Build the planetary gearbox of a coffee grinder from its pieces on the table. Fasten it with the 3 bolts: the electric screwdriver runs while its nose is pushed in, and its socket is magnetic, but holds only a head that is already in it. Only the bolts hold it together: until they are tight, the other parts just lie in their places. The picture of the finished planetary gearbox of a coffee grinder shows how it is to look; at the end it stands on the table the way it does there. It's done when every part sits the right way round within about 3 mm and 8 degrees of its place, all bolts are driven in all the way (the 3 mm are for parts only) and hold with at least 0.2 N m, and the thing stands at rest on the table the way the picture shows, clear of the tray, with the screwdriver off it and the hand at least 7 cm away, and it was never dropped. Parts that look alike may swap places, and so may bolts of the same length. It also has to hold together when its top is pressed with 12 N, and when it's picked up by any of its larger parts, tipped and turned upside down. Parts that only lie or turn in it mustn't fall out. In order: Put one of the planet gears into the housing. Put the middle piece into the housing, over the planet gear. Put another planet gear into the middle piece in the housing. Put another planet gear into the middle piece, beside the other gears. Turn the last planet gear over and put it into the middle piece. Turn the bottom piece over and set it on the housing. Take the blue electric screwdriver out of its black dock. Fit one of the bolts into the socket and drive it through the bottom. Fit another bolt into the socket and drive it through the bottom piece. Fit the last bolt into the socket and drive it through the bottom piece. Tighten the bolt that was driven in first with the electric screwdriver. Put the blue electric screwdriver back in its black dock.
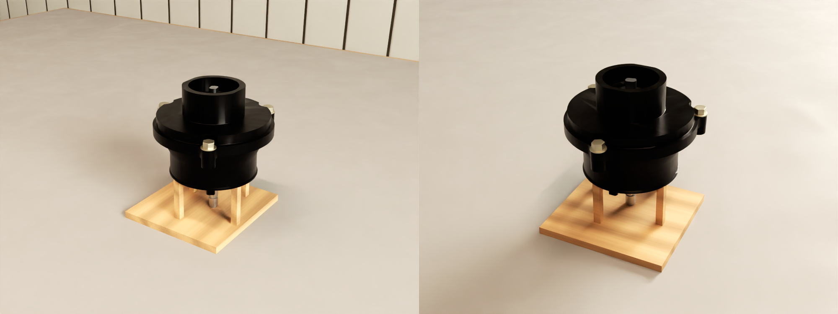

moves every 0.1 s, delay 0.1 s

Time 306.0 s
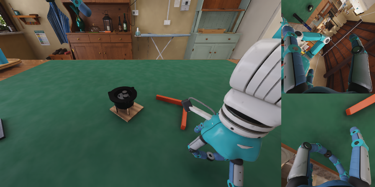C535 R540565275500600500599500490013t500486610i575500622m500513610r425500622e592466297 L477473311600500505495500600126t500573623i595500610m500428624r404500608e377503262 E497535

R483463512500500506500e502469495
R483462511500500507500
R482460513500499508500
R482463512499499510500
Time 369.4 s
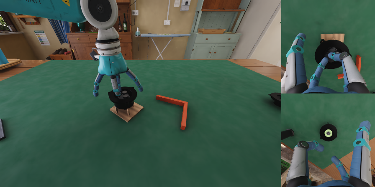C535 R652526327500600499600500505030t500478612i592500612m500521611r405500610e641468256 L482549319505600503488497599005t500510622i576500622m500491621r424500622e413484290 E497535

L500502499
L500501498
L500501499
hold
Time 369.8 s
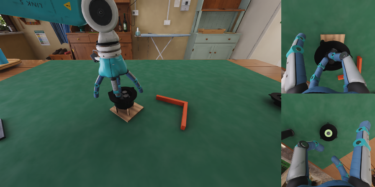C535 R652526327500600499600500505030t500478612i592500612m500521611r405500610e641468256 L482551319505600503488497599005t500510622i576500622m500492621r424500622e413484290 E497535

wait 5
L500499499t500491495i502500499m500513492r498500499
Lt500496498i509500495m500506497r490500495
Lt500503501i514500492m500496501r484500490
Lt500505501i516500490m500493502
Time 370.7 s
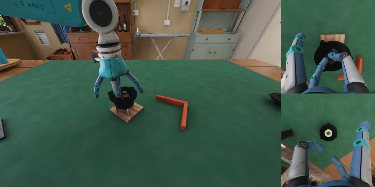C535 R652526327500600499600500505030t500478612i592500612m500521611r405500610e641468256 L482551319505600503488497599005t500510622i578500621m500492621r422500621e413485290 E497535

Lt500506502i514500491m500492503r489500492
Lt500506502i508500494m500494502r492500494
L500497499t500506502m500498501
L500495499i501500499
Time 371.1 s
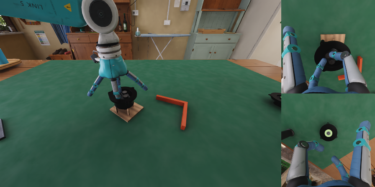C535 R652526327500600499600500505030t500478612i592500612m500521611r405500610e641468256 L482551319505600503488497599015t500513622i595500609m500485623r406500611e413485290 E497535

L501492500
L501491500t500499500i502500498
L500493500t500498500
hold
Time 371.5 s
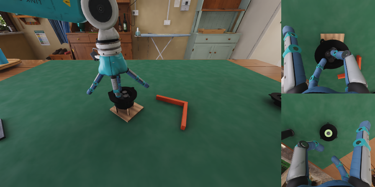C535 R652526327500600499600500505030t500478612i592500612m500521611r405500610e641468256 L482549319505600503488497599020t500518624i595500610m500485623r404500609e413483290 E497535

hold
hold
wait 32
Re499494500
Re499488501
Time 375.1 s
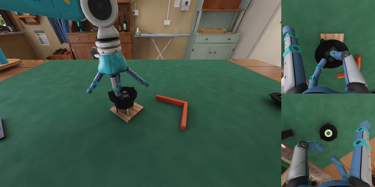C535 R652526327500600499600500505030t500478612i592500612m500521611r405500610e641468256 L482548319505600503488497599018t500516624i595500610m500485623r404500609e413483290 E497535

Re498487501 L500497499
Re497487502
Re497489502 L500500498500500500500e499500501
Re498488501
